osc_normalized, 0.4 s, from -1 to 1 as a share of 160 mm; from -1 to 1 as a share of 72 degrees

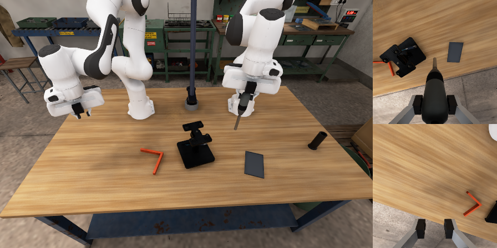R 399 -521 279, 0 -1 -100, -43 91 -1, 28. L 446 168 392, 1 -1 -100, 30 95 -1, 36. Camera 991 -105 770, -72 5 -69, 6 100 1

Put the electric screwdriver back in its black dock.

[0.000, 0.000, 0.000, 0.000, 0.000, 0.000, 0.30, -0.036, 0.546, -0.034, 0.003, -0.003, 0.041, 1.00]
